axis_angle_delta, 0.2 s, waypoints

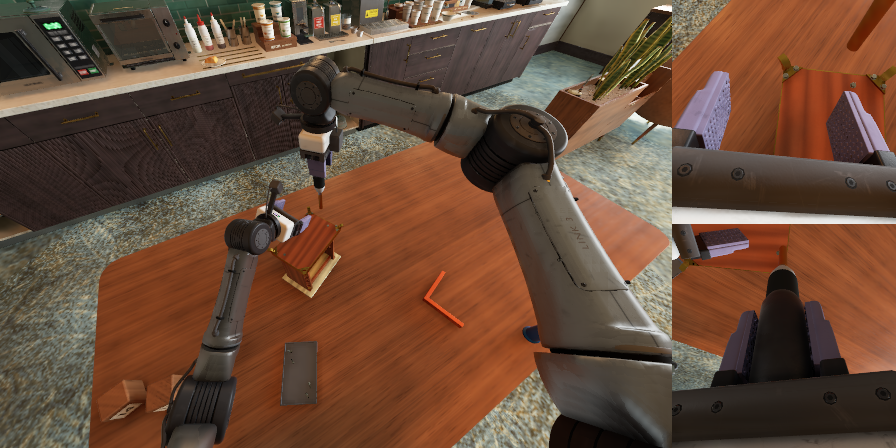R 621 -195 412, 1 1 -100, 73 -69 0, 34. L 639 -107 258, 50 -70 -51, -85 -51 -14, 81. Base. Head -27 54. Camera 225 -34 763, 52 -27 -81, -45 -89 0

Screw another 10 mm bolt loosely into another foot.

right position: -3.4 2.9 2.1; rotation: 0.17 0.97 0.20 0.3; gripper: 0.0
left position: -4.1 2.2 1.9; rotation: 0.80 -0.45 -0.40 18.6; gripper: 4.5
base: 0.0 0.0 0.0
head: -0.1 0.0
